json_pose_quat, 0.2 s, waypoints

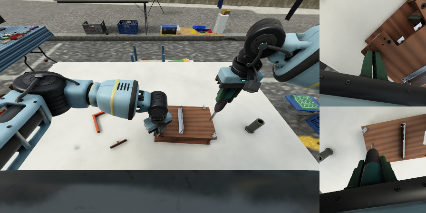R 446 -243 289, -1 -1 -100, 0 100 -1, 32. L 406 8 96, 0 0 -100, 51 -86 0, 5. Base. Camera 156 0 609, 62 0 -78, 0 -100 0
{"right": {"position": [0.446, -0.243, 0.289], "rotation": [0.003, -0.001, -1.000, 0.004], "gripper": 0.032}, "left": {"position": [0.406, 0.008, 0.096], "rotation": [0.002, -0.965, -0.263, 0.002], "gripper": 0.005}, "base": [0.000, 0.000, 0.000]}

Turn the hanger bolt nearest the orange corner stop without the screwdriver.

{"right": {"position": [0.445, -0.243, 0.291], "rotation": [0.002, 0.000, -1.000, 0.007], "gripper": 0.000}, "left": {"position": [0.407, 0.007, 0.096], "rotation": [0.002, -0.989, -0.146, 0.002], "gripper": 0.000}, "base": [0.000, 0.000, 0.001]}
